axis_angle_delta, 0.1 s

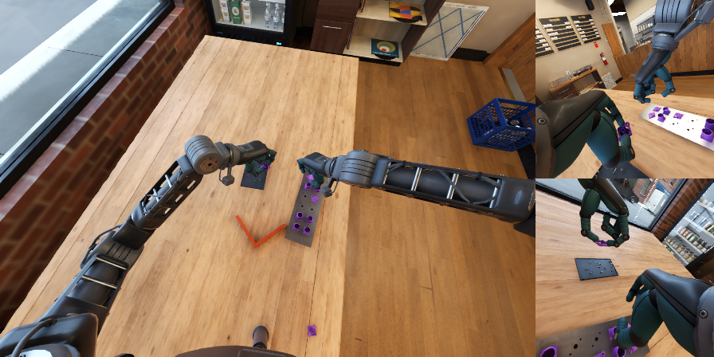R 501 -94 115, -5 3 -100, 79 61 -2, 19, tips 17 23 107, 17 71 108, 6 43 74, -10 40 66. L 505 49 149, 1 -32 -95, -73 65 -23, 9, tips 18 -30 107, 18 -63 108, 7 -45 63, -10 -43 56. Base. Head 7 65. Camera 220 7 683, 42 5 -91, 12 -99 0

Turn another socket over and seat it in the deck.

right position: 0.0 -0.8 0.5; rotation: -0.06 -0.01 -1.00 9.5; gripper: 1.9; thumb: 0.0 0.1 0.0; index: 0.0 -0.1 0.0; middle: 0.0 0.0 0.0; ring: 0.0 0.0 0.0
left position: 0.1 -0.7 0.2; rotation: -1.00 -0.01 -0.01 5.0; gripper: 0.0; thumb: 0.0 -0.4 -0.2; index: 0.1 0.4 -0.1; middle: 0.0 0.1 0.0; ring: 0.0 0.0 0.0
base: 0.0 0.0 0.0
